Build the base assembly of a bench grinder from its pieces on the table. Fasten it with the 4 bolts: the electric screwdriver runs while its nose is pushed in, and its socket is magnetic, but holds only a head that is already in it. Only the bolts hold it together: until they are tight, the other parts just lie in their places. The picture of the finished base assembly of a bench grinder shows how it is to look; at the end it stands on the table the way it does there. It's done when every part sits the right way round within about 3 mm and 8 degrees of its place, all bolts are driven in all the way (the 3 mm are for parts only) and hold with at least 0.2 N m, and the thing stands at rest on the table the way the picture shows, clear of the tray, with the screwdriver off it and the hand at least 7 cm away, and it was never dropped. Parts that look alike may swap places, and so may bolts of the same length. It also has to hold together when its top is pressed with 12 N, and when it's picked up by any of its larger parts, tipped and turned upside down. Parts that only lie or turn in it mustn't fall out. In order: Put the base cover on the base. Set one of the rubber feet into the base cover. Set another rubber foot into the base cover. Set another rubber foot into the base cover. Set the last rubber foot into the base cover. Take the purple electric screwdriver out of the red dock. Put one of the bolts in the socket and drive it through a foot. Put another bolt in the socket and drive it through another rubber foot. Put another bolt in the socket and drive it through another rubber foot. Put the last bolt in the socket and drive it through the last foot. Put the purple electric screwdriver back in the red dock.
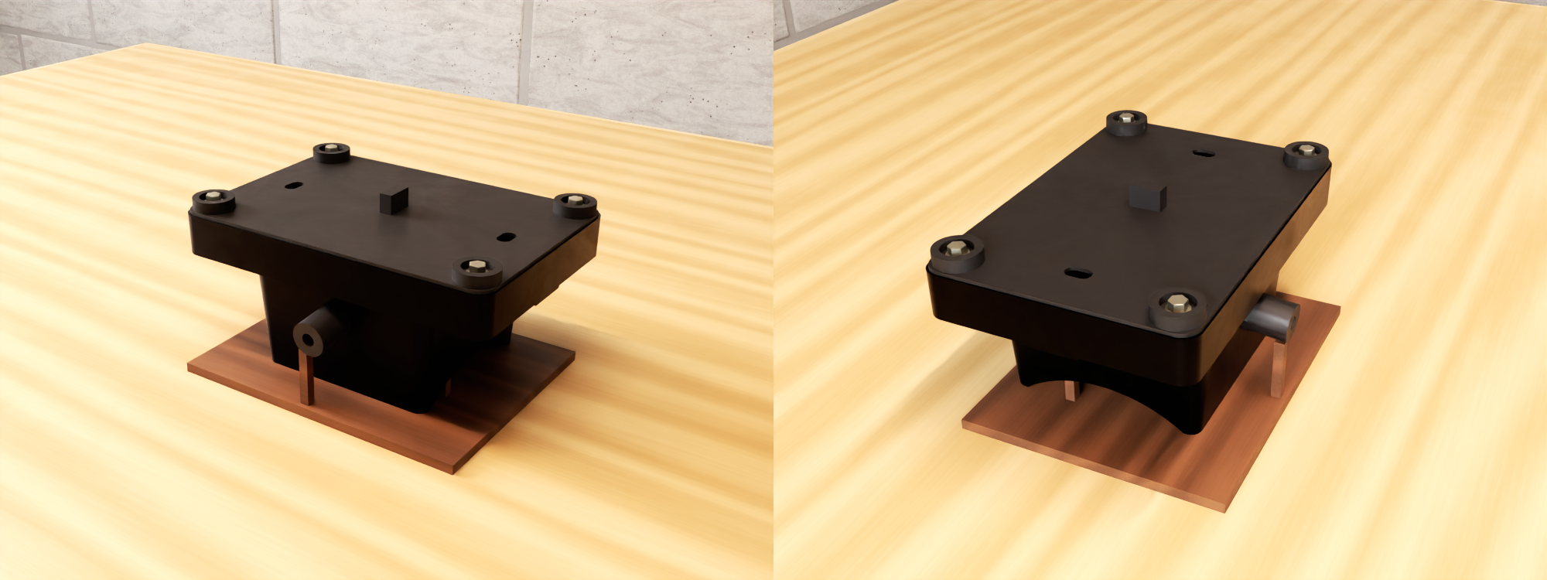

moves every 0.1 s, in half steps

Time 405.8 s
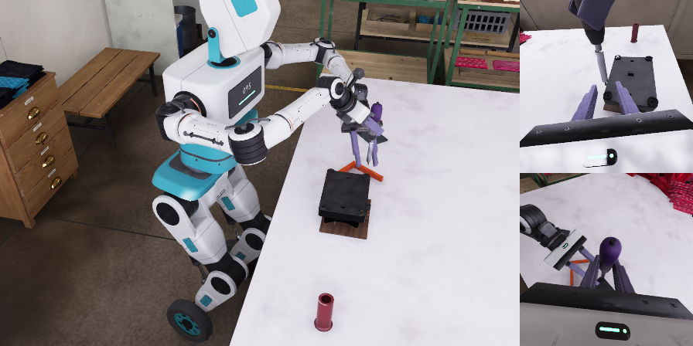C536 R591706585562571534548500412029e496668510 L588740584506552415400500493054e562699713

hold
hold
L498500503
R500500500 L498500513
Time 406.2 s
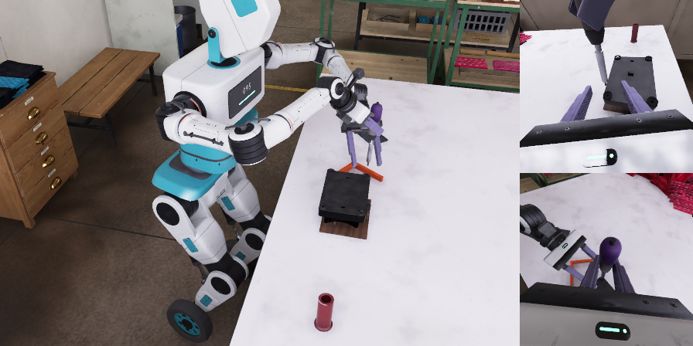C536 R591706585562571534548500412029e496668510 L588740585506552415400500493070e562699714

R500506500 L497500525
R500514500 L498500535
R500522500 L498500538
R500528500 L499498533
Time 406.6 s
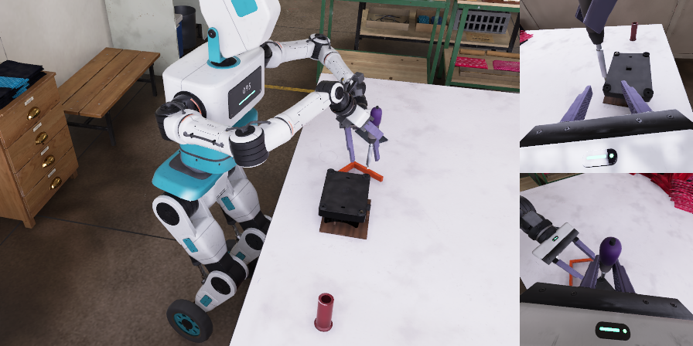C536 R592710585562571534548500412029e496669510 L588740592506552415400500493070e558697719

R497528501 L499500523
R497526501 L499500512
R500520500
R500512500
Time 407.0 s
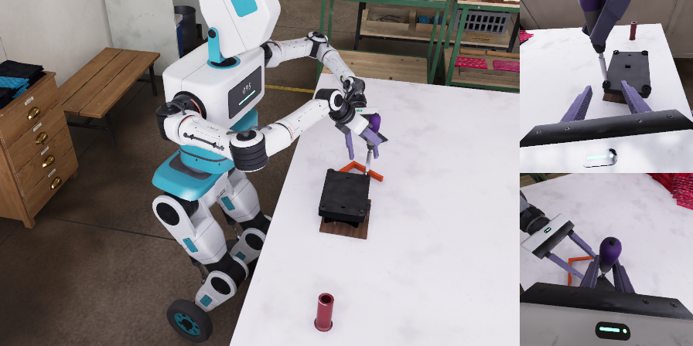C536 R592715585562571534548500412029e496672509 L588739595506552415400500493070e556696722

R500504500
hold
hold
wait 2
Re506546499 Le490540500
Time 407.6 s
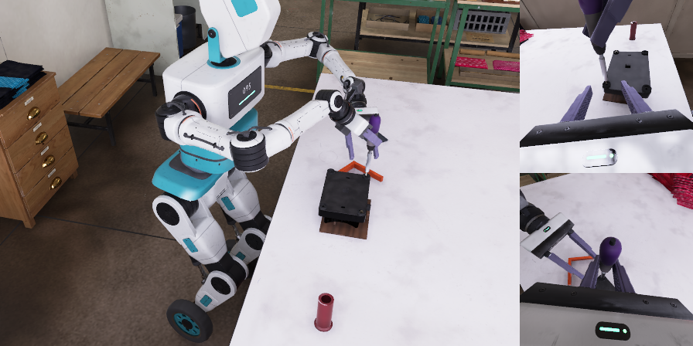C536 R591716585562571534548500412029e496673509 L588739594506552415400500493070e556696722

hold
hold
R500496500499500497500
hold
